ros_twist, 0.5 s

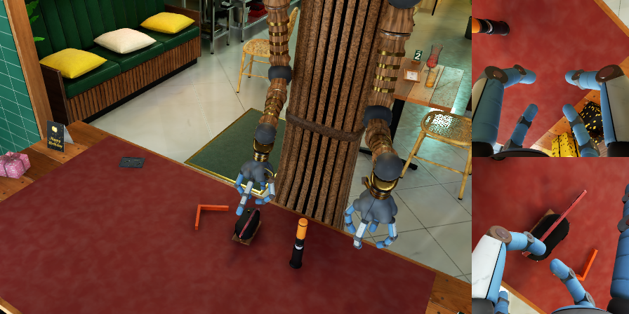R 505 -50 154, 30 3 -95, 13 -99 1, 17, tips 0 -24 162, 140 0 163, 0 13 152, -140 0 163. L 557 399 265, 0 0 -100, -99 17 0, 76, tips 0 48 178, 47 0 178, 0 -47 179, -47 0 178. Base. Camera 1633 504 1267, -71 -40 -58, -51 86 4

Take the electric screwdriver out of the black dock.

right_twist: {linear: {x: 0.000, y: 0.000, z: 0.000}, angular: {x: 0.00, y: 0.00, z: 0.00}}
right_gripper: {position: 0.040}
right_thumb: {thumb_x: 0.000, thumb_y: -0.026, thumb_z: 0.012}
right_index: {index_x: 0.015, index_y: 0.000, index_z: -0.012}
right_middle: {middle_x: 0.000, middle_y: 0.051, middle_z: 0.036}
right_ring: {ring_x: -0.018, ring_y: 0.000, ring_z: -0.014}
left_twist: {linear: {x: 0.002, y: 0.003, z: 0.000}, angular: {x: 0.01, y: 0.00, z: 0.01}}
left_gripper: {position: 0.076}
left_thumb: {thumb_x: 0.000, thumb_y: 0.000, thumb_z: 0.000}
left_index: {index_x: 0.000, index_y: 0.000, index_z: 0.000}
left_middle: {middle_x: 0.000, middle_y: 0.000, middle_z: 0.000}
left_ring: {ring_x: 0.000, ring_y: 0.000, ring_z: 0.000}
cmd_vel: {linear: {x: 0.000, y: 0.000}, angular: {z: 0.000}}
